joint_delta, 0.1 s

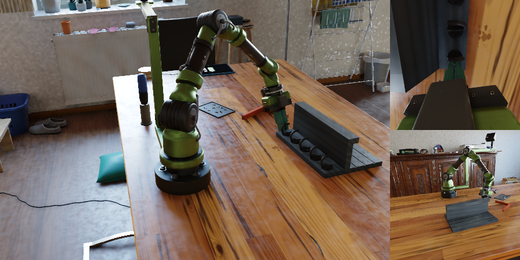R joints -51 41 -22 96 -24 55 100, 410 189 795, 17 -33 -93, -96 -28 -7, 6. Camera -171 -1057 1447, 18 88 -44, 97 -22 -4

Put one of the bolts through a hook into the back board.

R500500500500500500500515
